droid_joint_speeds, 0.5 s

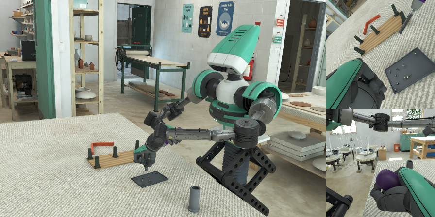R joints 32 44 -39 111 115 -74 -28, 311 -32 136, -62 40 -67, 24 92 32, 0, tips 35 62 104, 20 35 72, 5 36 68, -9 32 63, -22 31 60. L joints 83 36 -81 74 106 -60 -52, 576 87 96, 0 0 -100, -16 99 0, 0, tips 21 -44 81, 17 -48 124, 6 -43 74, -10 -40 66, -22 -39 60. Torso joints 228. Base. Camera 1114 1171 686, -47 -84 -25, -88 48 5

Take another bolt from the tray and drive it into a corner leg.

[-0.11, -0.17, -0.26, -0.10, -0.32, -0.08, -0.62, 1.00, 0.000, 0.000, 0.000, 0.000, 0.000, 0.000, 0.000, 0.000, 0.000, 0.000, 0.000, 0.000, 0.000, 0.000, 0.000, 0.00, 0.00, 0.00, 0.00, 0.00, 0.00, 0.00, 1.00, 0.000, 0.000, 0.000, 0.000, 0.000, 0.000, 0.000, 0.000, 0.000, 0.000, 0.000, 0.000, 0.000, 0.000, 0.000, 0.000, 0.000, 0.000, 0.000]
